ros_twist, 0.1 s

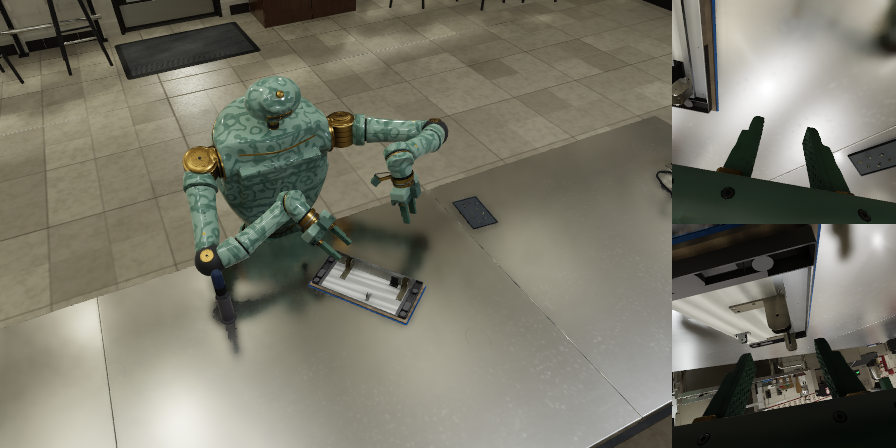R 497 77 90, 64 51 -57, -62 78 0, 60. L 509 303 152, 19 15 -97, -61 79 1, 40. Base. Camera 1470 -355 1192, -67 29 -68, 41 91 -2

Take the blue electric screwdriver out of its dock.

right_twist: {linear: {x: 0.000, y: 0.000, z: 0.000}, angular: {x: 0.00, y: 0.00, z: 0.00}}
right_gripper: {position: 0.060}
left_twist: {linear: {x: 0.000, y: 0.000, z: 0.000}, angular: {x: 0.00, y: 0.00, z: 0.00}}
left_gripper: {position: 0.040}
cmd_vel: {linear: {x: 0.000, y: 0.049}, angular: {z: 0.00}}
